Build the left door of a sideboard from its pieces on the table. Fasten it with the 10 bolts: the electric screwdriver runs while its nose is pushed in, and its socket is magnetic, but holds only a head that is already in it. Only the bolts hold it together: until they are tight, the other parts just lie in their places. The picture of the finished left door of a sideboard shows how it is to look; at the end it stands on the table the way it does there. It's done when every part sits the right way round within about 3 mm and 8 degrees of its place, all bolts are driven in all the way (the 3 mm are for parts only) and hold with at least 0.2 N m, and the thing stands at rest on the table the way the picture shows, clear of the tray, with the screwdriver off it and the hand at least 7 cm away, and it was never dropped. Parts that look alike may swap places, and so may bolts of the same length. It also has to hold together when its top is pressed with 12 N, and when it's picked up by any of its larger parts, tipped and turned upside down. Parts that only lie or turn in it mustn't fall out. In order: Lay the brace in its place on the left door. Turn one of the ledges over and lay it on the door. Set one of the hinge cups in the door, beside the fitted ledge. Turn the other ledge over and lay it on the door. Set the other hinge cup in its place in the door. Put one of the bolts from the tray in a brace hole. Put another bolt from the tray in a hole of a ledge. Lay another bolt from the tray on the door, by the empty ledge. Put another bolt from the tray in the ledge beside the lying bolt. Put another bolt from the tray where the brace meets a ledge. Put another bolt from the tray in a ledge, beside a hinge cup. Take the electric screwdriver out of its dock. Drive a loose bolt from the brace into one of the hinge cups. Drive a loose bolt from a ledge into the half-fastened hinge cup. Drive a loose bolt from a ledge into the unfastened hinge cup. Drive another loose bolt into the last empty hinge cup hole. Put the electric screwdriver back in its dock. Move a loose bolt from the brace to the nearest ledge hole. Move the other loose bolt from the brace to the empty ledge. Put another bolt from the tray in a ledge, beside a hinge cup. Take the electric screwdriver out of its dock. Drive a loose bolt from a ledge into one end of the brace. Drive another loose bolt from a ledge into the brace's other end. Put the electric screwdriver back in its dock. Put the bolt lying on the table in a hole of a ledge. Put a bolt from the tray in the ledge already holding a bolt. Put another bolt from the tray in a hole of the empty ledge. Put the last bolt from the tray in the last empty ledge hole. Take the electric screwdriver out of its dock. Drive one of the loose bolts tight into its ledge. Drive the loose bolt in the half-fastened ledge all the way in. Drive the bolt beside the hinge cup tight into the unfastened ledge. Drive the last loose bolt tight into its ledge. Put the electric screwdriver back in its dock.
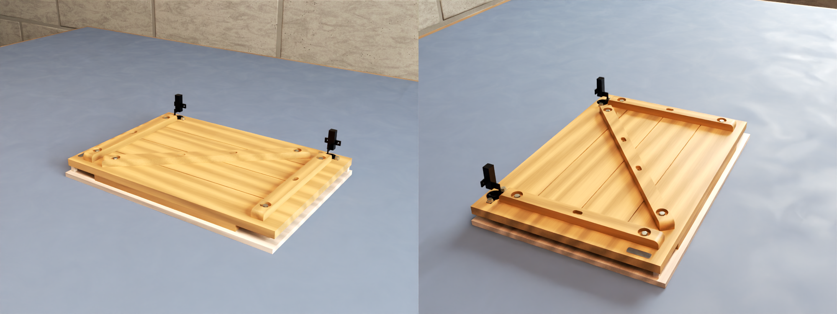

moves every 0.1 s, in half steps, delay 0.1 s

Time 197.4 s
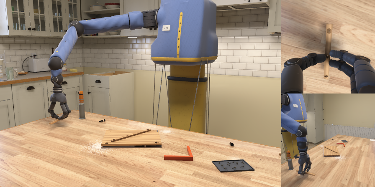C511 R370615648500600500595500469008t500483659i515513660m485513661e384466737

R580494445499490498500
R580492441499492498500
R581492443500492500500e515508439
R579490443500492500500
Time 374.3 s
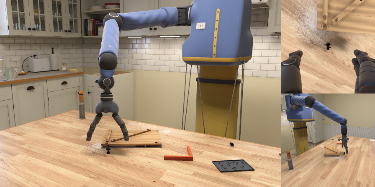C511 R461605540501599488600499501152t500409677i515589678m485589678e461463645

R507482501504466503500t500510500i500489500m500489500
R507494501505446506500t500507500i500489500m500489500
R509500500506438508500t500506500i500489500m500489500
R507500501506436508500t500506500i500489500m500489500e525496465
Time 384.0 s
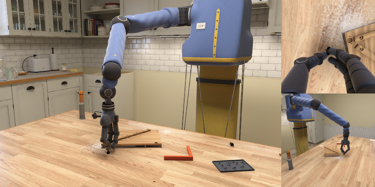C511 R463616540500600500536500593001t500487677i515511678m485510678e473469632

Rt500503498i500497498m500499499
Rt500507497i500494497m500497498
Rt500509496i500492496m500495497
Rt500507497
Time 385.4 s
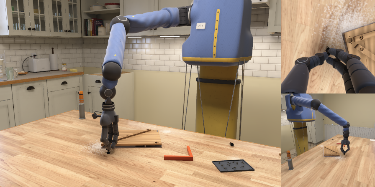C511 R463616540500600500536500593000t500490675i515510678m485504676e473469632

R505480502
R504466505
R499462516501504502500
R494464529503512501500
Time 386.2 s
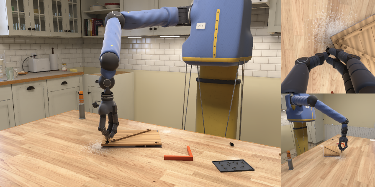C511 R460604550500600504552497585000t500490675i515510678m485504676e465461640

R493488532505518502500t500506498
R495496527504510500500
R499508516
R502516508
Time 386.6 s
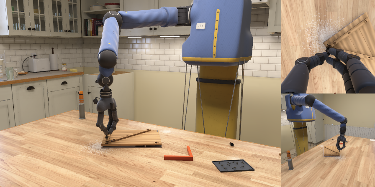C511 R458603557501600507562494578000t500490676i515510678m485504676e461460645

R502510504m500498499
hold
R503496501
Ri500489496
hold
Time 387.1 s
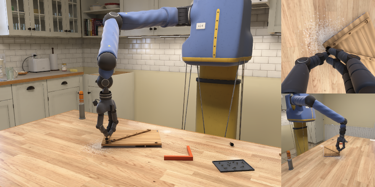C511 R458605557501600507562494578000t500490676i515510678m485504676e461462645

Rt500507497
hold
hold
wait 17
R502500504496500500500
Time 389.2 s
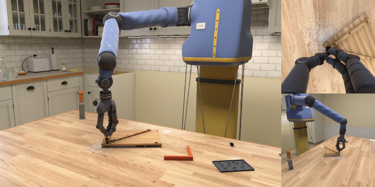C511 R458605557501600507562494578000t500490676i515510678m485504676e461462645

R501504506485500501500
R502508508482500500500
R504510507486500498500i500489495
R504508505
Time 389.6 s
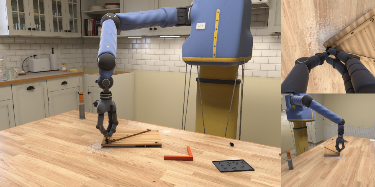C511 R458607558501600498562501578000t500490676i515510678m485504676e457462652

R504502500
hold
hold
hold
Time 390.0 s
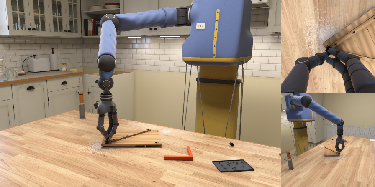C511 R459608558501600496562502578000t500490676i515510678m485504676e456464654

hold
hold
hold
hold
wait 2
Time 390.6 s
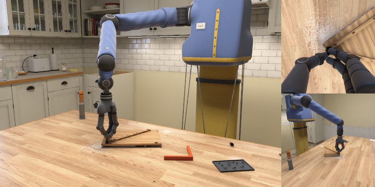C511 R458608558501600496562502578000t500490676i515510678m485504676e455464655

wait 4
R500500500
R500502500
R501502502
hold
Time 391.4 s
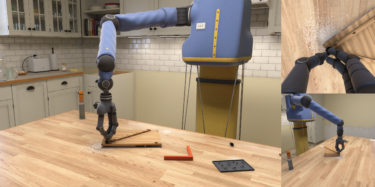C511 R458609558502600496562502578000t500490676i515510678m485504676e456464654

R504500503
R503500501
R503500501
R503500501
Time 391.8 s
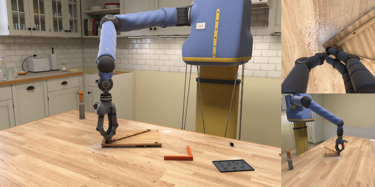C511 R458610558501600496562502578000t500490676i515510678m485504676e456464654

R503496501
Ri500489495
hold
Rt500506498
hold
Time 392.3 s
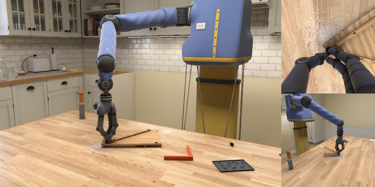C511 R458610558501600496562502578000t500490676i515510678m485504676e456464654

hold
hold
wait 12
R504498503
hold
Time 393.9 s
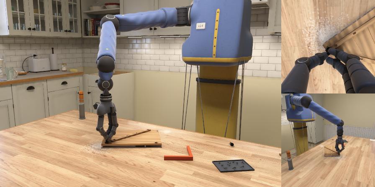C511 R458610558501600496562502578000t500489676i515509678m485504676e456464654

R503498505
R501498506498500501500
hold
R503500505
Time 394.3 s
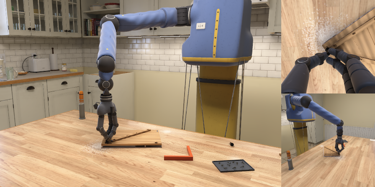C511 R458610559501600496562503578000t500489676i515509678m485504676e455464656

R504500503503498501500
R504500500509500500500
R505500497511500499500
R503500496512500501500
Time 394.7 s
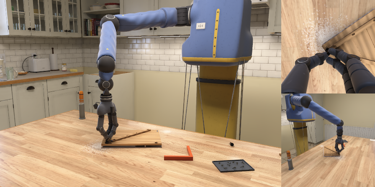C511 R458610559501600498562501578000t500490676i515510678m485504676e456464654

R503502496512500501500
R503502496509500500500
R503502496509500500500
R501502497510500502500
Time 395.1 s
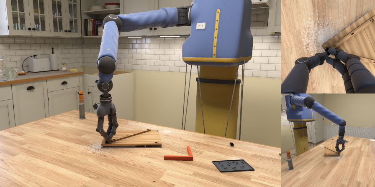C511 R458610558501600505562495578000t500490676i515509678m485504676e461465647

R505502497510500502500
R503500496507500501500
R500500496506500499500
R501500497504500500500
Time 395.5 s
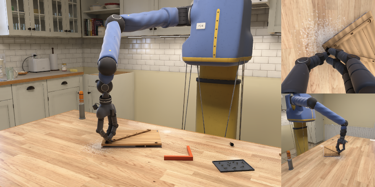C511 R458610557501599511562491578000t500490676i515509678m485504676e465466641

hold
R504502500
hold
hold
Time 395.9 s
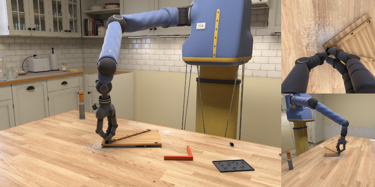C511 R458610557501599513562489578000t500490676i515509678m485504676e467467638

hold
hold
hold
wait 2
R504502503497500499500
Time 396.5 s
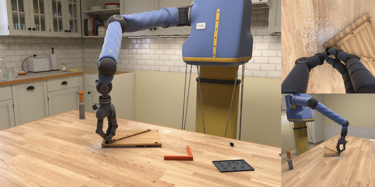C511 R458610556501599513562489578000t500490676i515509678m485504676e467467638

R504504503496500500500
R504506503
R504506503497500499500
R504506505496500500500t500507497i500495499
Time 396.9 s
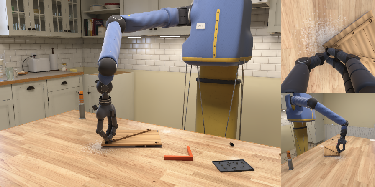C511 R458611557501599511562491578000t500491676i515507677m485504675e466467640

R503496501500500500500t500507497
hold
Ri500495499m500498500
hold
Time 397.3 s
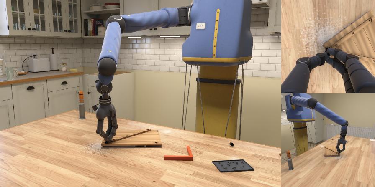C511 R458611556501599511562490578000t500493675i515506677m485503675e466467640

hold
Ri500494498
Rm500498499
hold
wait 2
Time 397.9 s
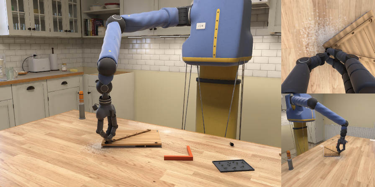C511 R458611556501599511562491578000t500493675i515505677m485503676e466467640

hold
hold
hold
hold
hold
hold
hold
hold
hold
hold
hold
hold
hold
hold
hold
hold
hold
hold
hold
hold
hold
hold
Ri500493497
hold
hold
hold
hold
hold
hold
hold
Rt500505498
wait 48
Ri500493497
hold
hold
hold
hold
hold
hold
hold
hold
hold
hold
hold
hold
hold
hold
hold
hold
hold
hold
hold
hold
hold
hold
Rt500504498
Rt500503499i500494498m500499500
Rt500502499i500495498m500500501
Rt500501500m500501501
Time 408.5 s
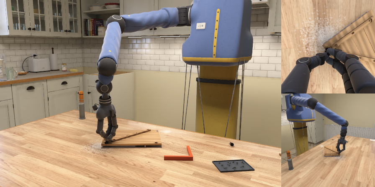C511 R458611557501599511562491578000t500493675i515505677m485503676e466467640

Ri500496499
Rt500501500i500497499m500501500
hold
hold
Ri500498499
hold
Rm500501500
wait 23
Ri500498500
hold
hold
hold
hold
